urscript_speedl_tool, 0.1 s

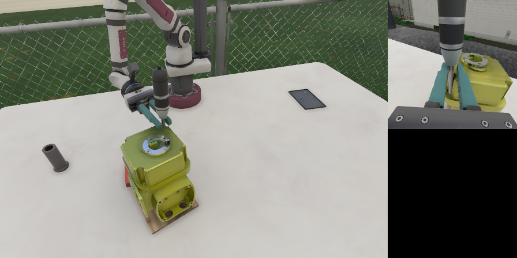R -94 355 440, 62 14 -77, -78 0 -62, 17. Camera 561, -2 65 76, 100 4 0

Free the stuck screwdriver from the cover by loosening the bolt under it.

speedl(in_tool([0.003, 0.007, 0.001, -0.70, 0.00, 0.10]), a=5)
rq_move(202)
